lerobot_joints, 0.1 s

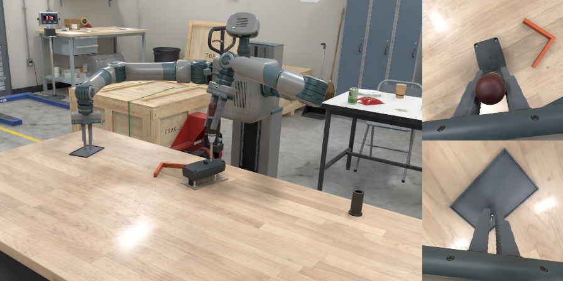R joints 87 59 -94 87 -91 83 155, 631 -464 33, 0 0 -100, -80 60 1, 11. L joints 100 43 -77 129 -89 94 -113, 520 148 235, 30 -11 -95, -35 -94 0, 33. Torso joints 592. Camera 1917 1129 730, -78 -54 -31, -58 81 3
{"right_j1.pos": 87.3, "right_j2.pos": 59.4, "right_j3.pos": -94.1, "right_j4.pos": 87.1, "right_j5.pos": -91.0, "right_j6.pos": 83.5, "right_j7.pos": 154.6, "right_grip.pos": 9, "left_j1.pos": 99.6, "left_j2.pos": 42.5, "left_j3.pos": -76.8, "left_j4.pos": 129.2, "left_j5.pos": -89.5, "left_j6.pos": 93.5, "left_j7.pos": -113.1, "left_grip.pos": 26, "t1.pos": 591.5}

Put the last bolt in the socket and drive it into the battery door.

{"right_j1.pos": 86.0, "right_j2.pos": 59.3, "right_j3.pos": -94.3, "right_j4.pos": 86.9, "right_j5.pos": -91.6, "right_j6.pos": 82.0, "right_j7.pos": 154.6, "right_grip.pos": 9, "left_j1.pos": 99.5, "left_j2.pos": 42.6, "left_j3.pos": -76.8, "left_j4.pos": 129.4, "left_j5.pos": -89.6, "left_j6.pos": 93.5, "left_j7.pos": -113.0, "left_grip.pos": 12, "t1.pos": 591.7}
